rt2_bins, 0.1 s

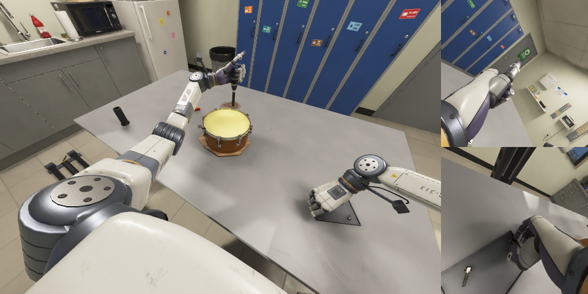R 468 -158 5, 0 0 -100, -82 57 0, 5, tips 18 33 106, 18 61 108, 7 43 74, -10 40 66, -21 39 60. L 729 295 317, 0 -99 10, -99 -2 -16, 0, tips 66 -95 80, 21 -37 70, 5 -35 68, -12 -33 66, -27 -37 69. Base. Head 32 48. Camera 117 43 563, 57 36 -74, 54 -84 0

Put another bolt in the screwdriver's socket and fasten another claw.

0 128 128 126 128 128 128 242 128 128 128 128 128 128 128 128 128 128 128 128 128 128 128 128 128 128 128 128 128 255 128 128 128 128 128 128 128 128 128 128 128 128 128 128 128 128 128 128 128 128
